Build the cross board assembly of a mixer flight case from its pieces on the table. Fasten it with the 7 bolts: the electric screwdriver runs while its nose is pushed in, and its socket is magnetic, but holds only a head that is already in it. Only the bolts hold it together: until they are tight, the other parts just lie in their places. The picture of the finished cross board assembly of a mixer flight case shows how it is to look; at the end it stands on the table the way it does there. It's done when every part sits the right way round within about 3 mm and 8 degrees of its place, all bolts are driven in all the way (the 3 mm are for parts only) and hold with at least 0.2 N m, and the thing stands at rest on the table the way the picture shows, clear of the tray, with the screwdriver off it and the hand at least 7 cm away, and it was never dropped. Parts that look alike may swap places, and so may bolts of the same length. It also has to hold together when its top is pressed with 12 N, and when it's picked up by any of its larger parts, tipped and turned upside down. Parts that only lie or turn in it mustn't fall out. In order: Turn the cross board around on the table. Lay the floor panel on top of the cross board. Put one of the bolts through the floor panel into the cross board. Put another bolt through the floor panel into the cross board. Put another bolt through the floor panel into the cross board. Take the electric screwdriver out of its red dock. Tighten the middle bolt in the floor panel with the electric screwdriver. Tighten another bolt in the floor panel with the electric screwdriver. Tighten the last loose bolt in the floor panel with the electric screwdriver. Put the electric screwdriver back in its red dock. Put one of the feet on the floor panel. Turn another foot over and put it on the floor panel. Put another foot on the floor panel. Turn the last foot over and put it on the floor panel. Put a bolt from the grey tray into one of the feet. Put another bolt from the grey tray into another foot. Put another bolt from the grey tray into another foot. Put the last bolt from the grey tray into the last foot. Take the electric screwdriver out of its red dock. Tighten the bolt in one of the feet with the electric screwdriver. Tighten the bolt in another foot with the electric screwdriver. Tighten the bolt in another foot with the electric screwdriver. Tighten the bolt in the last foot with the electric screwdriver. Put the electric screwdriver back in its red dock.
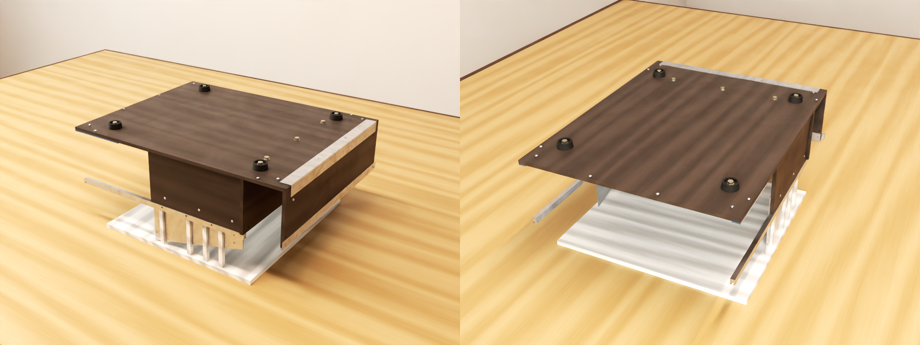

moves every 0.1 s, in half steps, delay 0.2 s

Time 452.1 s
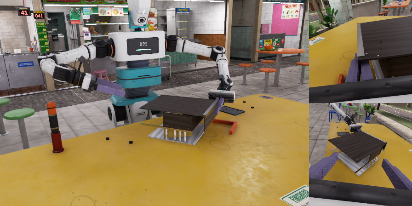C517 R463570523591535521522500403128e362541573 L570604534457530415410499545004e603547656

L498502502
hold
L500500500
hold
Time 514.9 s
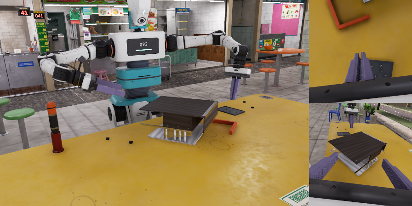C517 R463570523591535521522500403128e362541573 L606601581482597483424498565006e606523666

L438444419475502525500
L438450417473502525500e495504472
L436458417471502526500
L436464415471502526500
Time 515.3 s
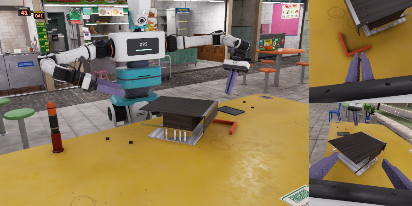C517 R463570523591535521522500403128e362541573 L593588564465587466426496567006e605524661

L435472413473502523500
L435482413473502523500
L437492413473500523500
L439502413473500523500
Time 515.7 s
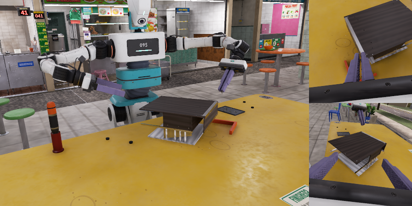C517 R463570523591535521522500403128e362541573 L579580546449571451428497569006e604527653

L437508411474500521500
L437514411474500521500e463556440
L442516416474500521500
L449516429478498519500
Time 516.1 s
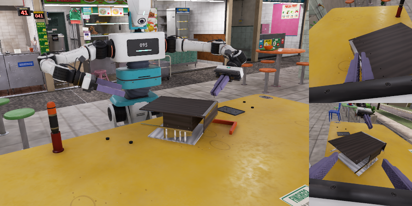C517 R463570523591535521522500403128e362541573 L565579527438550440429498571006e599538641

L461512444484498514500
L471506459487500510500
L479504474491500505500
L486504484495498505500
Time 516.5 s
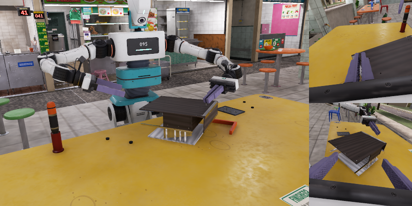C517 R463570523591535521522500403128e362540573 L554582511432531433429499571006e589549629

L492504487
L493504491498500502500
L495500493
L496500496498500500500
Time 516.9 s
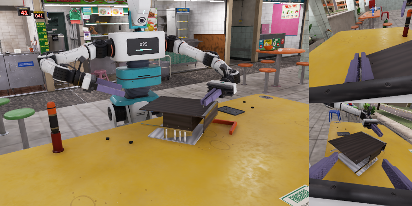C517 R463570523591535521522500403128e362540573 L551583507432525432429500571006e585553625

L498498498
hold
hold
hold
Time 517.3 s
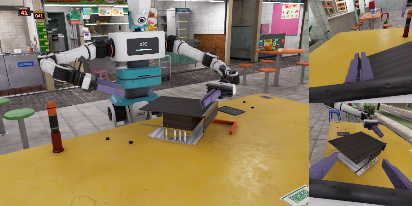C517 R463570523591535521522500403128e362540573 L550583506432524431429500571006e584553624

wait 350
L498500502
L489504507500502500500
L482508514498504498500
L476508517498506496500
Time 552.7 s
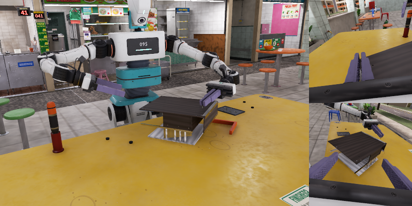C517 R463570523591535521522500403128e362540573 L549583506431524431429500571006e584553625

L476508519498506498500
L478510517498506498500
L485508512
L493508505
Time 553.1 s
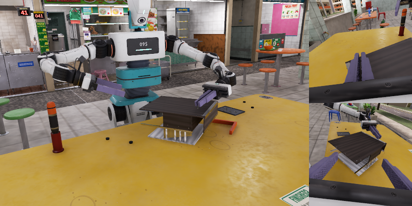C517 R463570523591535521522500403128e362540573 L545585509429524433432502573006e585555627

L496508502500502500500
L498508500
hold
L498504500
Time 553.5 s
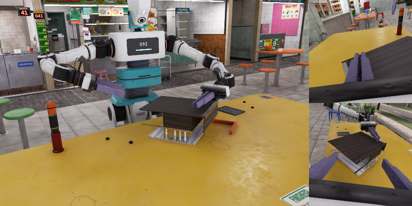C517 R463570523591535521522500403128e362540573 L543587511428524435434503575006e586556628

hold
hold
L500502498
hold
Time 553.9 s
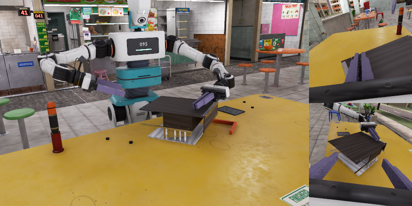C517 R463570523591535521522500403128e362540573 L542587511428524435434503575006e585556628

L500500500
hold
hold
hold
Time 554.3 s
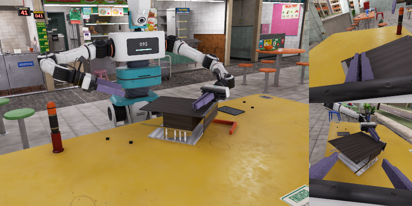C517 R463570523591535521522500403128e362540573 L542588511428524435434503575006e585557628

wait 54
L500500500500498500500
L500502500
L500502502500498500500
L500502502500496500500
hold
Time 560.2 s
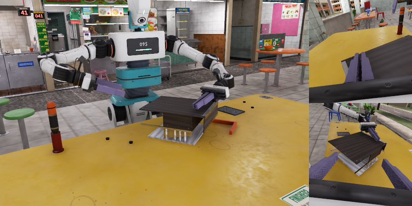C517 R463570523591535521522500403128e362540573 L542588511429524434433503574006e585557628

L502500500500498500500
L500500498500498500500
L500500498500496500500
L500502500
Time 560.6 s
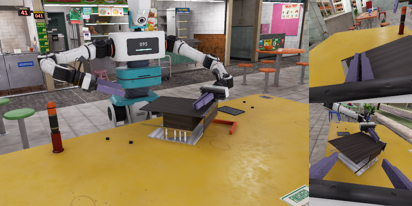C517 R463570523591535521522500403128e362540573 L543588511430524433431503572006e586557629

L500502502500498500500
L500502500500498500500
L500502500500496500500
hold
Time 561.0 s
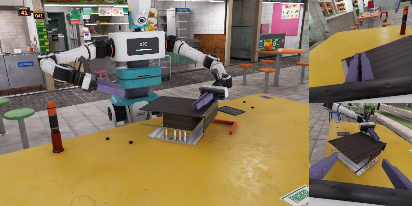C517 R463570523591535521522500403128e362540573 L542588511432524431430503571006e587557630

L500500500500498500500
L500500500500498500500
hold
L500500500500498500500
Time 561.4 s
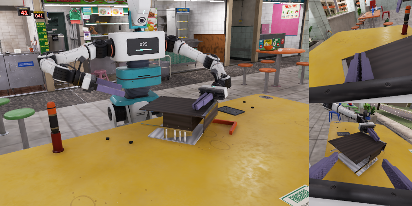C517 R463570523591535521522500403128e362540573 L542588511433524430428503569006e587557631

L500500500500496500500
hold
L500502502500498500500
L500502500
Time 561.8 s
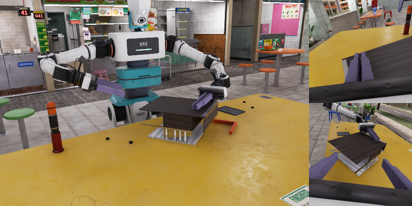C517 R463570523591535521522500403128e362540573 L542588511435524428427503568006e588558632

L500502500
L500502500
L500504500
hold
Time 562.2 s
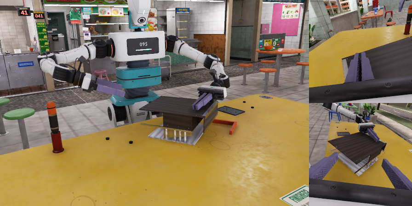C517 R463570523591535521522500403128e362540573 L542589511435524428426503567006e588558633

L500502500
L500502500
L500504500
hold
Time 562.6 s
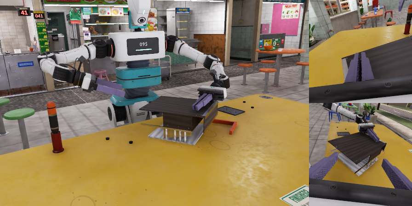C517 R463570523591535521522500403128e362540573 L542590511435524428426503567006e588558633

hold
L500502500502498500500
hold
hold
hold
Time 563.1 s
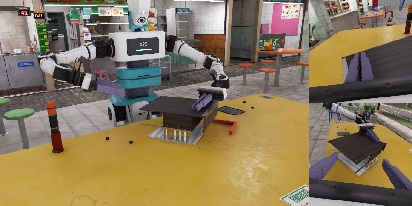C517 R463570523591535521522500403128e362540573 L542590511436524427426503567006e588558633

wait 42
L500502500500500500515
L500502500500500500506
hold
hold
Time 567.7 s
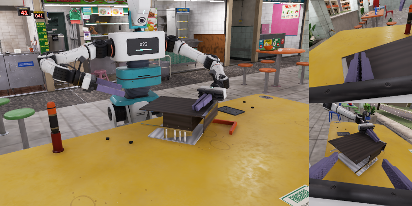C517 R463570523591535521522500403128e362540573 L542590511436524427426503567006e588558633

hold
L500488500
L500476500
L507472511500500498500
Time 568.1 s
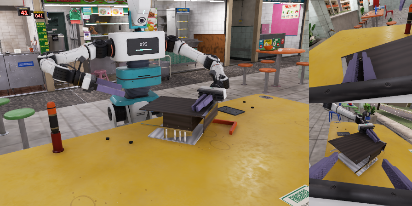C517 R463570523591535521522500403128e362540573 L542590511436525427426503567012e588559633

L517474526499502494500
L527478539500504484503
L532482547501506472500e540442535
L539484560500510462500
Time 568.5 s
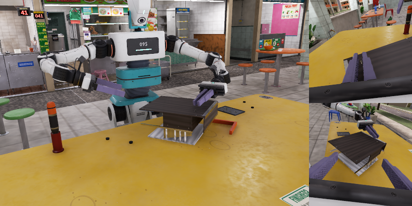C517 R463570523591535521522500403128e362540573 L545585515436527428426506567012e592555636

L549486575501512456500
L554488584503514453503
L556490586503516455495
L558496586505520455500
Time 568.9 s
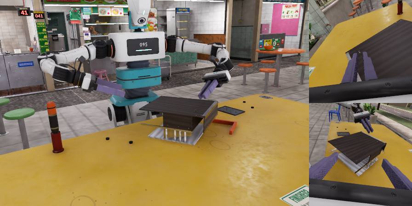C517 R463570523591535521522500403128e362541573 L554581529442545432436527572015e601541646

L559500588505522455500e515454557
L561508591507522455505
L562518595507524457500
L561530593509528457500
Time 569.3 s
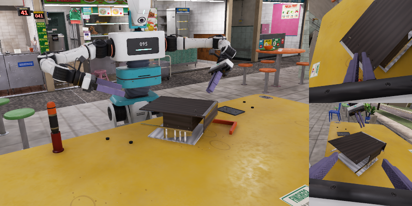C517 R463570523591535521522500403128e362540573 L565580545450562439455542579010e605530660

L561534587511530456500
L558540586513532458500
L556550586515532458500
L556556582515532460500
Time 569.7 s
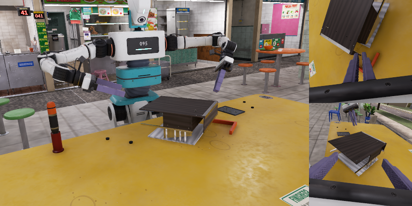C517 R463570523591535521522500403128e362540573 L580586567465581453490547588010e607527673

L557560576516534464500
L555562574518534466500
L553562574518532468500
L551562576519532470500
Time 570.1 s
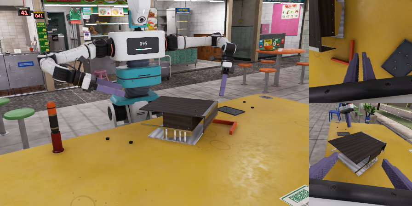C517 R463570523591535521522500403128e362540573 L593598585480593469524535590010e607527679

L551560576521534471500
L548552567521532475500
L541544556519530478500
L529532541514522484500
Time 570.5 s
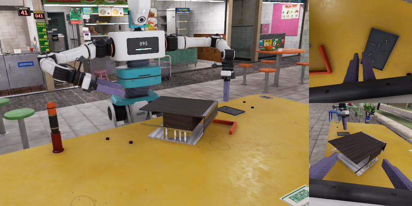C517 R463570523591535521522500403128e362540573 L604611601496599486552514584010e606529683

L517524528509512491500
L512518519505504495500
L510516513
L507514507
